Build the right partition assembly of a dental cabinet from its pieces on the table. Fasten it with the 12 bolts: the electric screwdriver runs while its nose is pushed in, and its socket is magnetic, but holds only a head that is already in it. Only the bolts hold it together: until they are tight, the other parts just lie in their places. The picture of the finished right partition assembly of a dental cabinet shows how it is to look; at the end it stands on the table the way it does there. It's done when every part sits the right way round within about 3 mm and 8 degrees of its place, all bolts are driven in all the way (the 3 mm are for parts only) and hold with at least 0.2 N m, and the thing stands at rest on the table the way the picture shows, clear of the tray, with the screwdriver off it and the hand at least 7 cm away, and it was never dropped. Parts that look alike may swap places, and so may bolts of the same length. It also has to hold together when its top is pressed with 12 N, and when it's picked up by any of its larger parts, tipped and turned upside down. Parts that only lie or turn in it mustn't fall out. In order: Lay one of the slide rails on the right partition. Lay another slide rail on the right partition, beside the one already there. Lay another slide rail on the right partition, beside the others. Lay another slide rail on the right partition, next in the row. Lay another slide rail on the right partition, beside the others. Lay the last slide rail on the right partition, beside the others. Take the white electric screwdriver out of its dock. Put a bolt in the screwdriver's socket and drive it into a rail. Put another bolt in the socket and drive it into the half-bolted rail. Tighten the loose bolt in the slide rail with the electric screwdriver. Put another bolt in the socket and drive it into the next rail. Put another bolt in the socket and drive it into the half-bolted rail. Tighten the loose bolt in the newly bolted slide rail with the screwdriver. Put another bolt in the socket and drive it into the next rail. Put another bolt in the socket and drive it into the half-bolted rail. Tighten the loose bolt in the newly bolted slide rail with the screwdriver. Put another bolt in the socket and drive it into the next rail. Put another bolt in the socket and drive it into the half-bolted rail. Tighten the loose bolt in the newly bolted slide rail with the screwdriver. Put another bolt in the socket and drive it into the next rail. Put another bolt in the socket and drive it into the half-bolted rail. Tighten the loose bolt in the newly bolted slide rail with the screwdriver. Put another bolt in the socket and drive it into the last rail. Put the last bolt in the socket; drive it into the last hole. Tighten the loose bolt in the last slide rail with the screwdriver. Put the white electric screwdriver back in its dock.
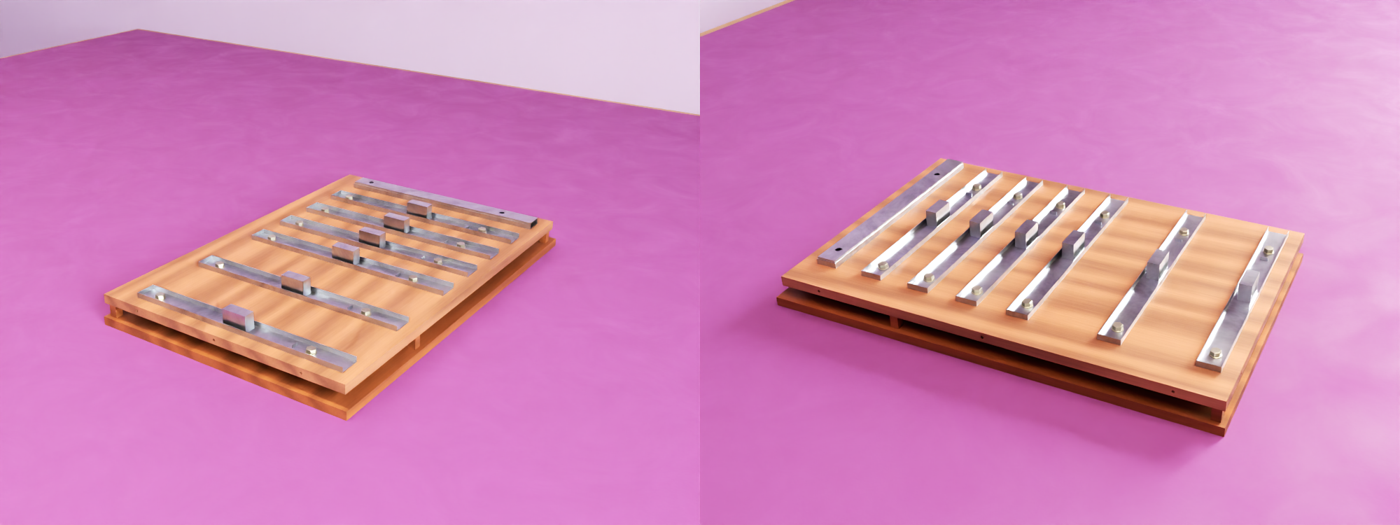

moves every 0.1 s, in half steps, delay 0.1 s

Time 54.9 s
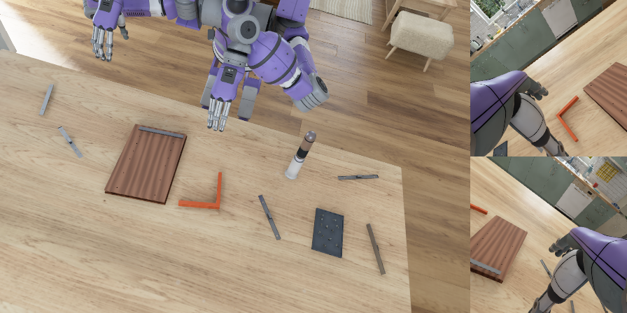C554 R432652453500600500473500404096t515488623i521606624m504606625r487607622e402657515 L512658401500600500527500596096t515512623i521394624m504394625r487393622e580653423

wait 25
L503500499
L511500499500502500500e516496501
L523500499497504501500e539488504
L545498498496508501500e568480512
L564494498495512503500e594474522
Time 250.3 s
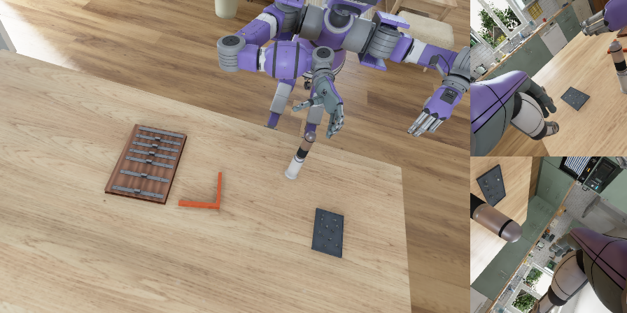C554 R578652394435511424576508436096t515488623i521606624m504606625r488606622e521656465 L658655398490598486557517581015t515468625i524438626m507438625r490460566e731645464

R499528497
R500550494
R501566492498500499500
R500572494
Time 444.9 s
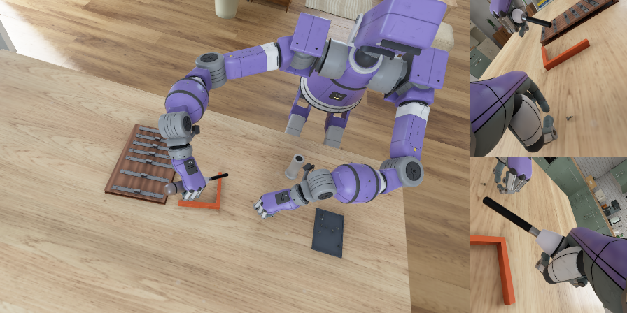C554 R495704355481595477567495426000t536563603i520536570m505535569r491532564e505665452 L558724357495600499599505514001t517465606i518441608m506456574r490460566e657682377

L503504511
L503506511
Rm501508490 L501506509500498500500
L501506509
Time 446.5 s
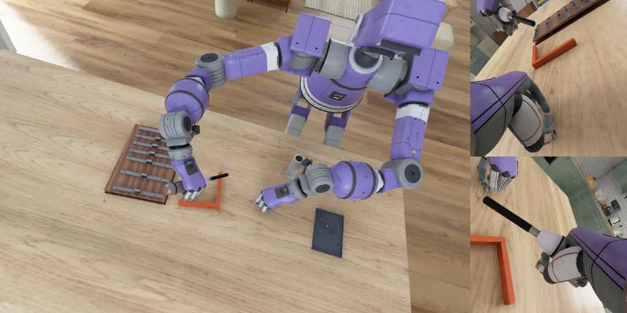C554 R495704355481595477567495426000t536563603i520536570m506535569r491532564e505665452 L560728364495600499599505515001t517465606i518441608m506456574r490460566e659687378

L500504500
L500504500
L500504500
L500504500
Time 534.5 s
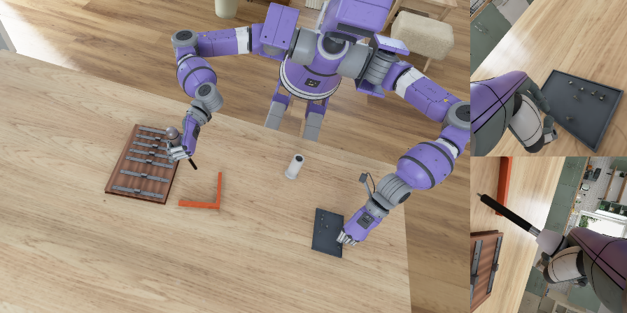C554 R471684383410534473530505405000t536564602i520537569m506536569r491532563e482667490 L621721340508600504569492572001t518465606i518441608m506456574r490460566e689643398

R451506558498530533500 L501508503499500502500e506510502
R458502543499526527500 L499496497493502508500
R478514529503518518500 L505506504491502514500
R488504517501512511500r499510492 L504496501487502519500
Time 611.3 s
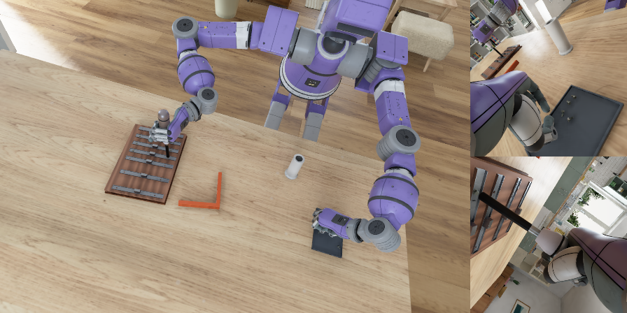C554 R458687400401507491510506401000t536564602i520537569m505536568r491533563e481665498 L602722345495600505574507433001t518465607i518441608m506456574r490459565e649665389

L509504505
L509506505
L509508505501500503500
L511508506503500503500
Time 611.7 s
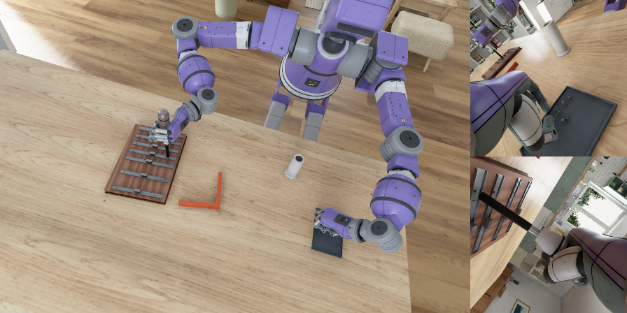C554 R458687400401507491510506401000t536564602i520537569m505536568r491533563e481665498 L605724346493600506574509433001t518465607i518441608m506456574r490459565e652666389

L509506505503500503500
L509506505
L511506504503500503500
L511506504
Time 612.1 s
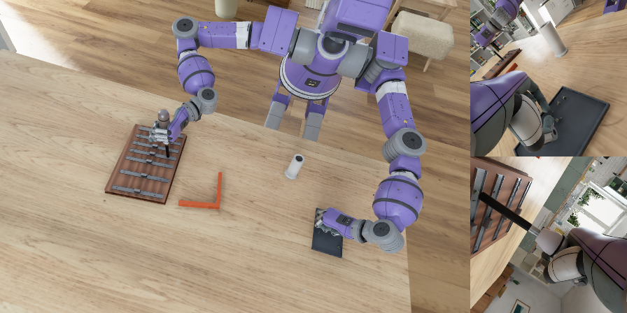C554 R458687400401507491510506401000t536564602i520537569m505536568r491533563e481665498 L606725347491599508573512433001t518465607i518441608m506456574r490459565e654668389

Rm501507490 L509504505501502503500
L509504505501500503500
L507506504
L506506502502500501500
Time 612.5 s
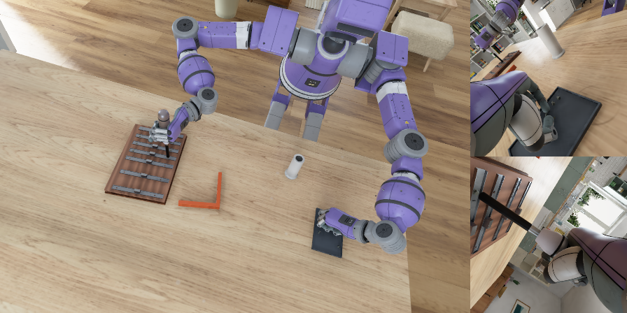C554 R458687400401507491510506401000t536564602i520537569m506536568r491533563e481665498 L608726348489599509573514433001t518465607i518441608m506456574r490459565e657669389

Rm500507490 L502506501
L498506499
hold
L500504500
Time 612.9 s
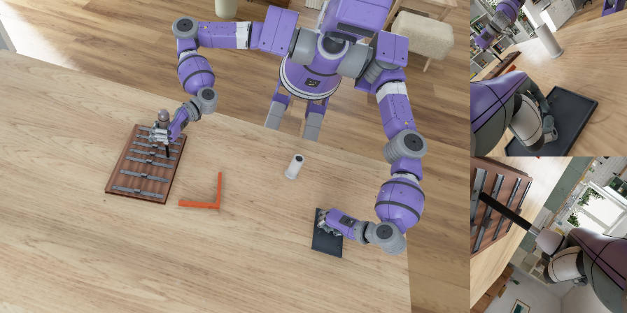C554 R458687400401507491510506401000t536564602i520537569m506536568r491533563e481665498 L608727348489599510573515433001t518465607i518441608m506456574r490459565e655669389

L502504501
L500506500
L500504500
L500500500
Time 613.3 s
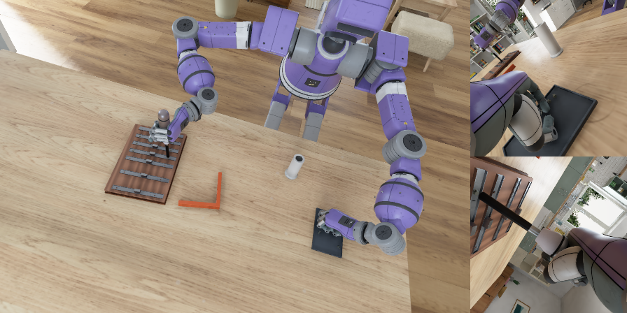C554 R458687400401507491510506401000t536564602i520537569m506536568r491533563e482665498 L608728348489599510573515433001t518464606i518441608m506456574r490459565e655670389

hold
Rm499507490
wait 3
Ri502509488 Lt500501501
Rm500507490
hold
Ri501509488 L500502500t499500500i500502500
Lt500496500i501505500
hold
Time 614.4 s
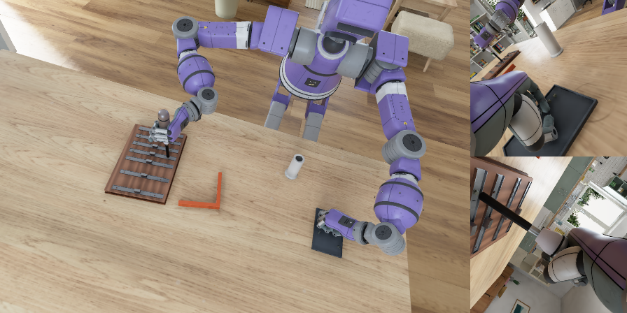C554 R458687400401507491510506401000t536564602i520537569m505536568r491533563e482665498 L608728348489599510573515433000t517464606i519443608m506456574r490459565e655670389

Li500505499
Lt500497500i500504499
L499498502i500503500
L499492502t500499500i500500501
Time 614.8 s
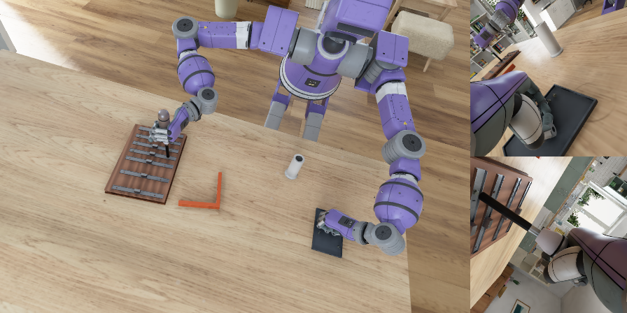C554 R458687400401507491510506401000t536564602i520537569m505536568r491533563e481665498 L608728348489599510573515433000t518460607i519447608m506456574r490459565e655670389

L500486500t500499499i500502499
Rm501507490 L501482498t501497497i501504497m500500497r500500497
hold
L502496501t500495498i501505497m500500497
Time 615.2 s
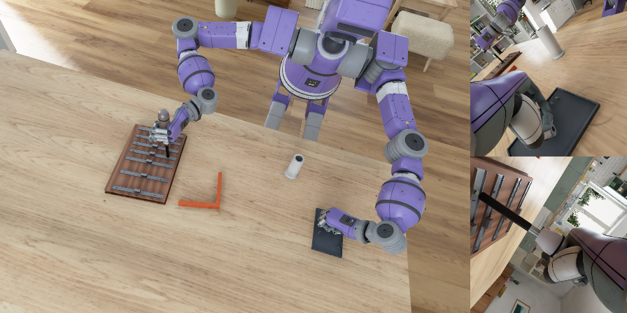C554 R458687400401507491510506401000t536564602i520537569m506536568r491533563e481665498 L608725348489599510573515433000t518460606i519447608m506456571r490459563e656668389

Lm500500497r500500497
Lm500500497
Li501505497m500500497r500500497
Rm500507490 Lm500500497r500499497
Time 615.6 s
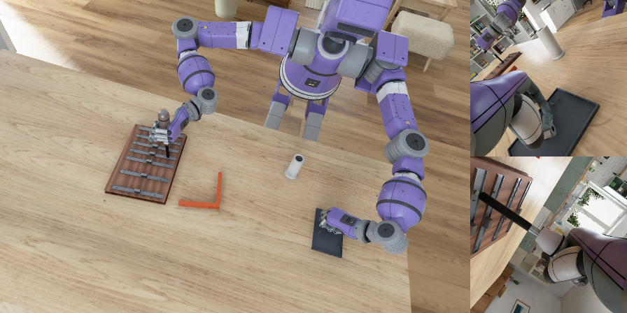C554 R458687400401507491510506401000t536564602i520537569m506536568r491533563e481665498 L608725348489599510573515433000t517460606i519447608m506456568r490459560e656668389

Lm500500497
Lm500500497r500499497
Lm500500497
Lr500499498
Rm499507490 Lm500499498
Lr500499499
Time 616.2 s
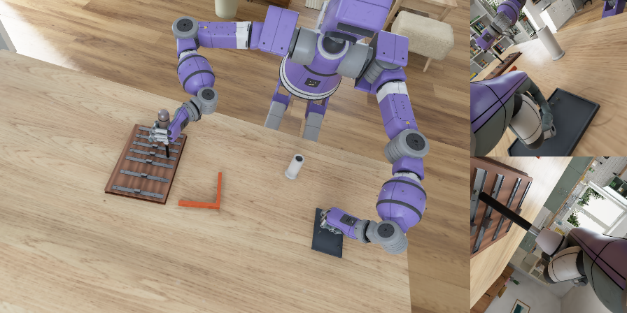C554 R458687400401507491510506401000t536564602i520537569m505536568r491533563e481665498 L608725348489599510573515433000t517460606i519447608m507455563r490457556e656668389

hold
Lt501496498
hold
hold
hold
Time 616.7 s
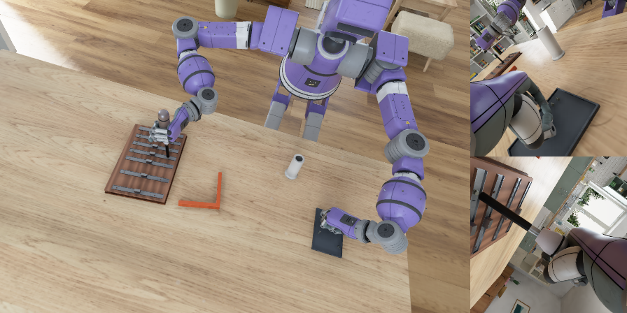C554 R458687400401507491510506401000t536564602i520537569m505536568r491533563e481665498 L608725348489599510573515433000t518460606i519447608m507455563r490457555e656668389

hold
Rm500507489
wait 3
Rr499510493
hold
Rm501507490
hold
R503496497499498496500 L500496500
R509494490501496492500r499509492 L497492501
R523490476501488485500i501509487m500507490 L488480504497500501500
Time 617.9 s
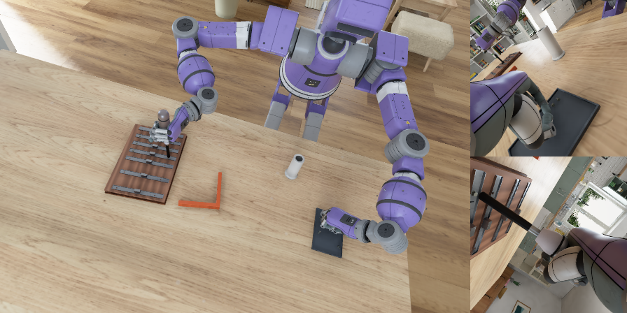C554 R459687399401509489511506401000t536564602i520537569m506536568r491533563e481665498 L608724348489599510573515433000t518460606i519447608m507455563r490457555e657668389

R535486459501482477500 L477466511495498503500
R545492441504476468500 L460456520490496505500
R554498427506470462500 L443454527487494508500
R560508427506470462500 L425466536484494511500e535484503
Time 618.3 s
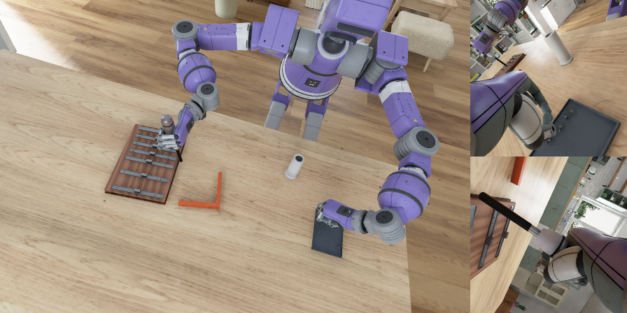C554 R468686387408529474529505404000t536564602i520537569m506536568r491533563e482667493 L600716352486599503574512434000t518460606i519447608m507455563r490457555e664665390

R564516428508470463500 L413478541481492513500
R566522427509470465500 L407490545479492514500
R564524426511472468500 L407500545479492514500
R567528425513472468500e514516431 L409510546477490511500e492502499
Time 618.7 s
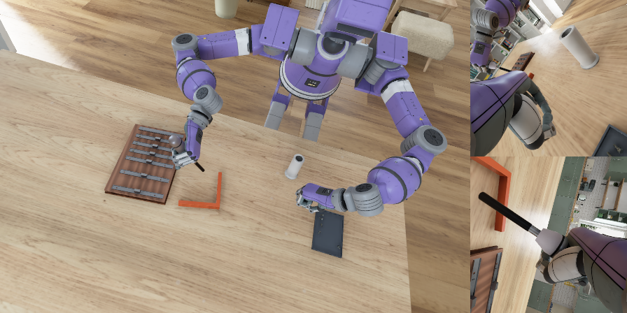C554 R483692370426553459549501413000t536564602i520537569m506536568r491533563e483673480 L580713360478597487577509437000t518460606i519447608m507455563r490457555e667664390

R564526426514474471500 L415520541479492512500
R567526430513474473500m499507490 L425528530482494511500e473508498
R571530431515474473500 L439540518487494508500
R573532433517476474500 L454536504490496505500
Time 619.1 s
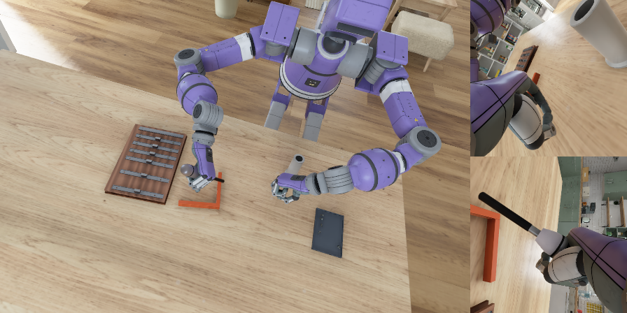C554 R498699355446571454565499424000t536564602i520537569m505536568r491533563e489676464 L564719366473592473580505440000t518460606i519447608m507455563r490457555e662666389

R571530437516478476500 L470530494495498503500
R577532439518476477500 L482518492
R579530440518476478500 L490510492
R580530444517478480500
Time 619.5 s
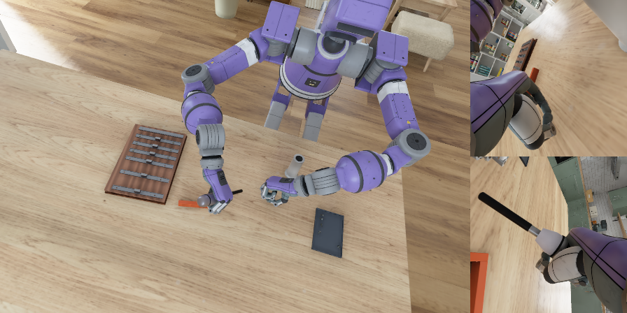C554 R515706341467584456576496435000t535564602i520537569m505536568r491533563e498678447 L559723365473592471580505441000t518460606i519447608m507455563r490457555e657668389

R576534447518480483500m500508491
R571538456518482485500 L500500500
R569540464515482486500
R552538481512488489500
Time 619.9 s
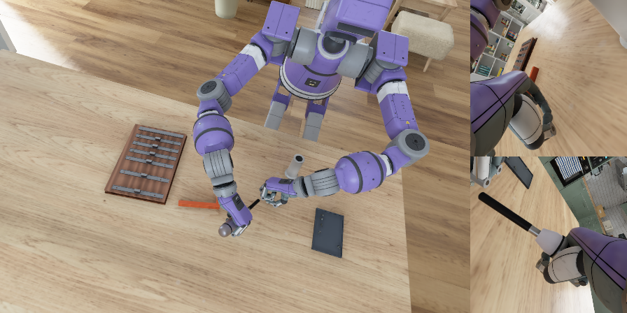C554 R532715331483592464584495447000t535564602i520537569m505536568r491533563e513678432 L559724365473592471580505441000t518460606i519447608m507455563r490457555e657669389

R538528494506492494500
R520518502503496497500m501507490
R509508505
R503504505
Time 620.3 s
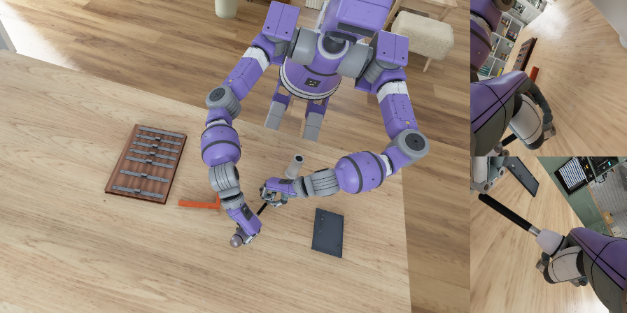C554 R537720331487593467586494450000t535564602i520537569m506536568r491533563e517680430 L559723365472592471580505441000t518460606i519447608m507455563r490457555e657669389

R501500503
Ri502509488 L500498500
hold
hold
hold
Rm500507491
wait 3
Rm499508491
Ri501509488
hold
hold
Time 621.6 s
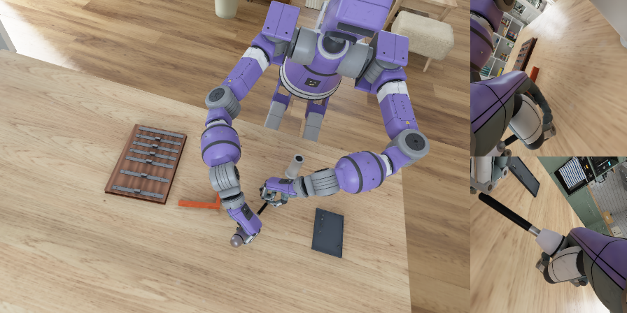C554 R537721331487593467586494450000t536564602i520537569m505536568r491533563e517680430 L559723365472592471580505441000t518460606i519447608m507455563r490457555e657668389

hold
Rr500509492 Li501506496
hold
Rm500507490
hold
Rr499509492
L502500501499500502500t501496498
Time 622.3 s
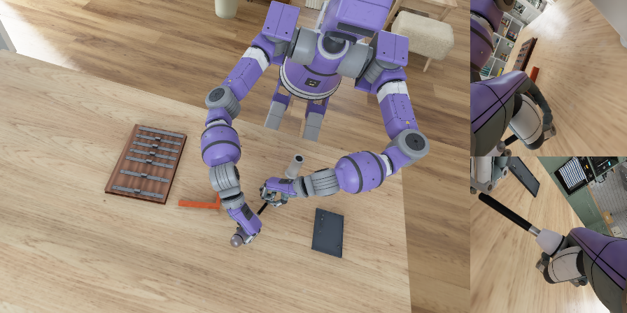C554 R537721331487593467586494450000t536564602i520537569m505536568r491533563e517680430 L559723365472592471580505441000t518460606i519448608m507455563r490457555e657668389

L502498501500506519500t502493496i502509494m500500501r500500501
L503496499500514544500t502490494i503511492
R502500501502500501500 L504498495503518562500e539598534
L503502492505516569500
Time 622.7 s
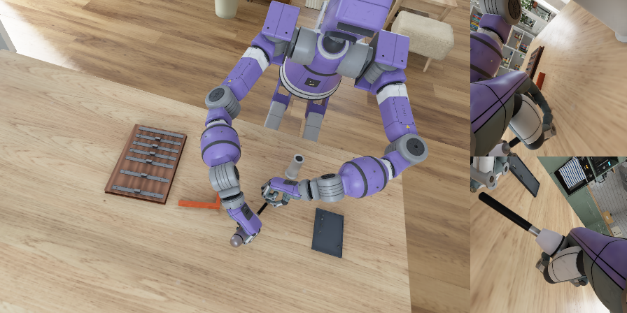C554 R537721331487594467586494449000t536564602i520537569m505536568r491533563e517680430 L558722365447581475571526434000t518460606i519448608m507455563r490457556e663681393

R500498500 L501500492505510554500m500500499r500500499
Rm501507491 L498500493505506529500
L496498494503502511500
L497500497501500503500
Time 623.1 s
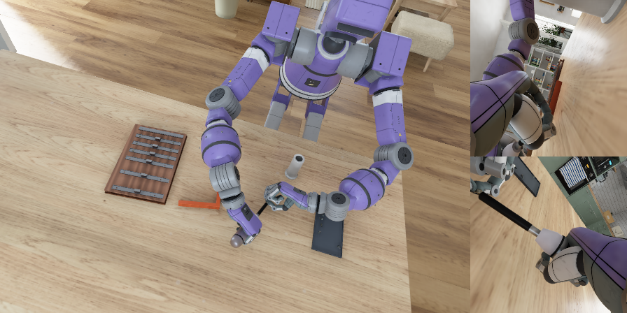C554 R537721331487594467586494449000t536564602i520537569m506536568r491533563e517680430 L557722363426565480558545432000t518460606i519448608m507455562r490457555e662693399

L499498497501502498500
L499498497504504495500
L499498497510506489500
Rm500507491r499509492 L499498497516510482500
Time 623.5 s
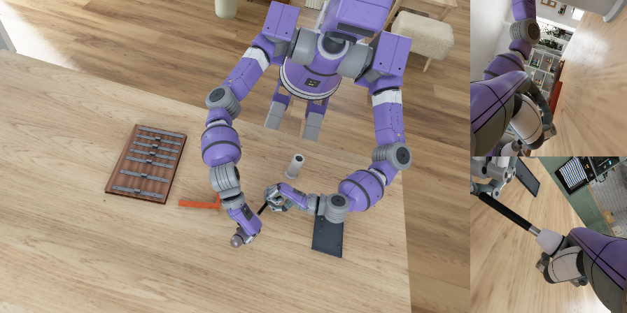C554 R537721331487594468586494449000t536564602i520537569m506536568r491533563e517680430 L557722363429568485558545432000t518460606i519448608m507455562r490457555e660691397

L499498497520512479500
L499498497520514477500
L499496497520514479500
Rm499507491 L499496497517512480500
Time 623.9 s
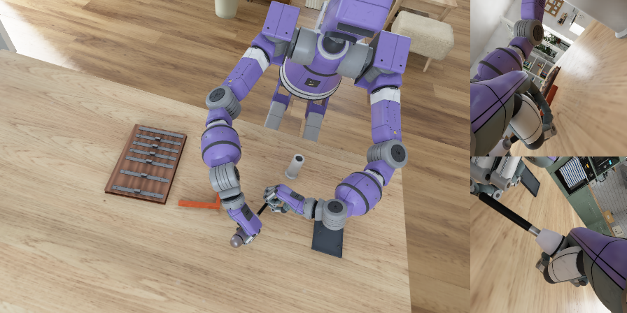C554 R537721331487594468586494449000t536564602i520537569m506536568r491533562e517680430 L557722363439579503558547433000t518460606i519448608m507455562r490457555e649684394

L499496497513508479500
L497496497508502477500
L496496499492490466500e502458486
L493496502472478451500
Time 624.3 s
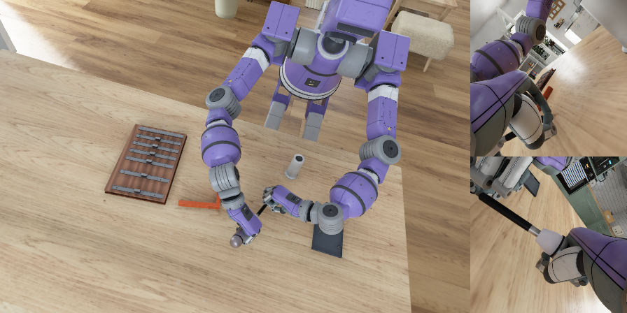C554 R537721331487594468586494449000t536564602i520537569m505536568r491533562e518679430 L557722363455589507566538435000t519460606i519448608m507455562r490457555e643678392

L492496504460470443500t500490494
L492498504454466436500
L492498504450462433500e450386492
L492502504452462434500
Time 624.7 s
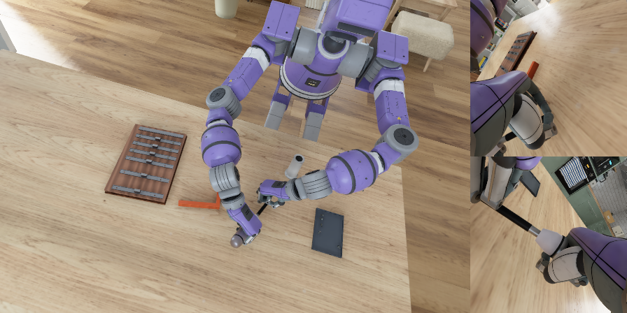C554 R537721331487594468586494450000t536564602i520537569m505536568r491533562e518679430 L558722362503596471585482450000t519460606i519448608m507455562r490457555e642658389

Rm501508491 L495502503459468444500
L498502499476482469500
Le477484507
hold
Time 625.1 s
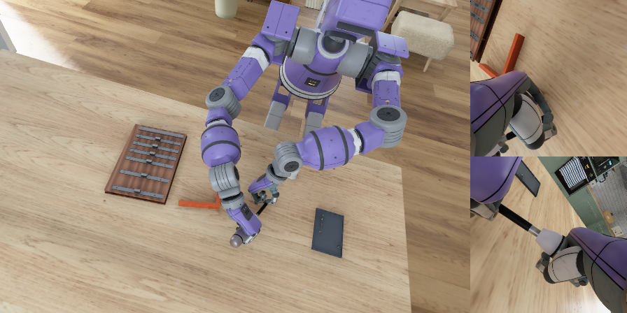C554 R537721331487594467586494449000t536564602i520537569m506536568r491533562e518679430 L558722362532584456582452469000t519460606i519448608m507455562r490457555e629648391

hold
L497498501
Lt499492495i502509494
Rm500507490 L501500503503502505500t499494496i502508495
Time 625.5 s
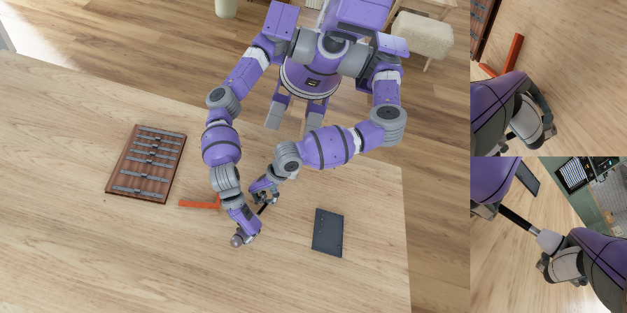C554 R537721331487594467586494450000t536564602i520537569m506536568r491533562e518679430 L558722362532584456582453469000t519460606i519448608m507455562r490457555e629648392

L503500503506504508500t499495497i501506496
L505502504t499496498
L504506506503502503500i501505497
L507508511504504506500t500497498
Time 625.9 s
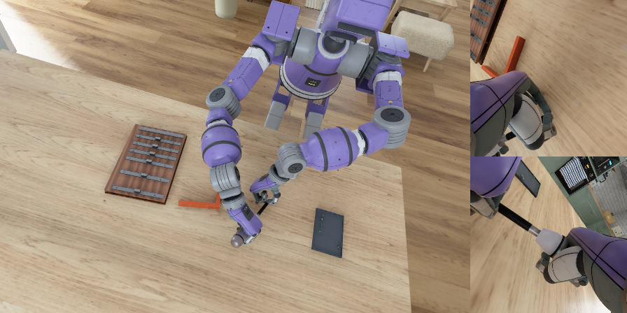C554 R537721331487594467586494450000t536564602i520537569m506536568r491533562e518680430 L559722363527586458583457466000t517460606i519448608m507455562r490457555e632649391

L510508514510508516500m500500501r500500501
L515506513518520535500t501497499i501503499
Rm499507491 L515506511526530555500m500500502
L516506509526536568500m500501502r500501501
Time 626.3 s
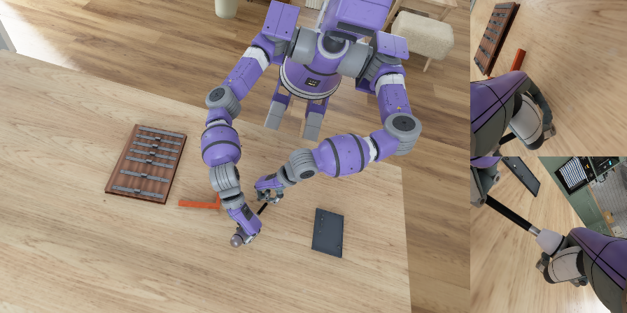C554 R537721331487594467586494450000t536564602i520537569m506536568r491533562e517679430 L560724366501594467585482451000t518459606i520450607m507455563r490457556e647657388

L513506504522532566500t500496498r500501501
Rr499509493 L509504499512518540500r500501502
Lm500500501
hold
